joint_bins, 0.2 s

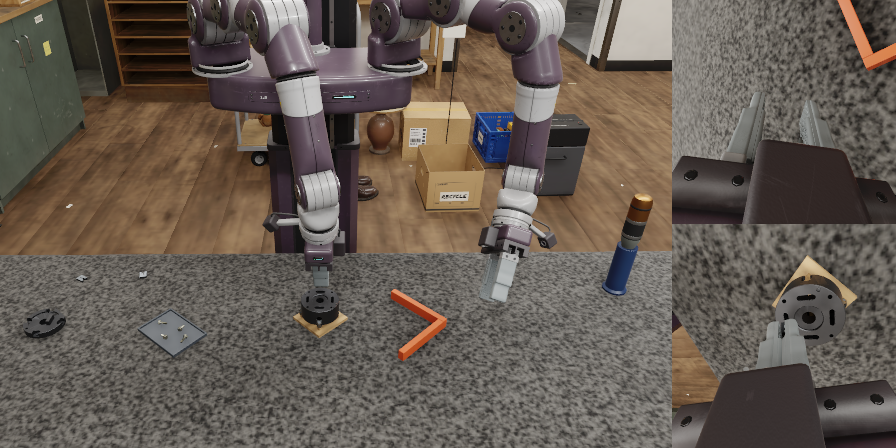R joints -27 73 6 79 12 32 -70, 410 20 89, -21 1 -98, 98 -5 -21, 4. L joints 36 71 14 94 -64 -43 -60, 488 330 106, 62 -31 -72, -78 -14 -61, 36. Torso joints 841. Base. Camera 1277 28 748, -85 2 -53, 2 100 0

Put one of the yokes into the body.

128 130 128 126 128 128 128 1 129 119 133 128 149 155 96 98 128 128 128 128
